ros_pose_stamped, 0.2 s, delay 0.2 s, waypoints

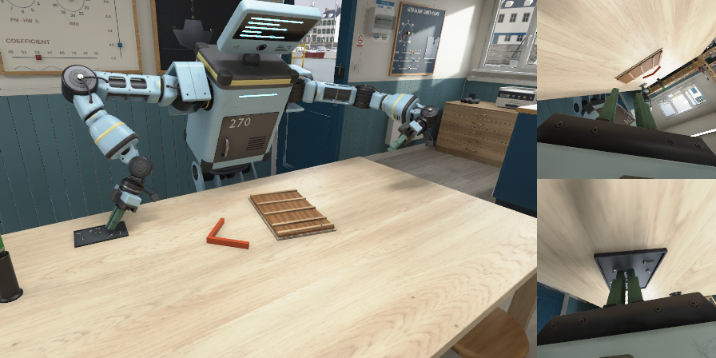R 207 -579 780, 6 -55 -83, 99 12 0, 6. L 466 456 960, -17 -81 -56, 58 -54 60, 28. Base. Camera 1239 -709 1321, -76 54 -37, 57 82 3
right_pose: {position: {x: 0.2066, y: -0.5787, z: 0.7797}, orientation: {x: 0.635, y: 0.715, z: -0.195, w: 0.217}}
right_gripper: {position: 0.0062}
left_pose: {position: {x: 0.4658, y: 0.4559, z: 0.9596}, orientation: {x: 0.852, y: 0.238, z: -0.215, w: 0.414}}
left_gripper: {position: 0.0280}
base: {forward: 0.0000, left: 0.0000, turn_left: 0.000}

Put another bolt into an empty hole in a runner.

right_pose: {position: {x: 0.2212, y: -0.5696, z: 0.8113}, orientation: {x: 0.635, y: 0.715, z: -0.195, w: 0.217}}
right_gripper: {position: 0.0002}
left_pose: {position: {x: 0.4658, y: 0.4558, z: 0.9594}, orientation: {x: 0.849, y: 0.237, z: -0.217, w: 0.419}}
base: {forward: -0.0002, left: -0.0004, turn_left: 0.000}
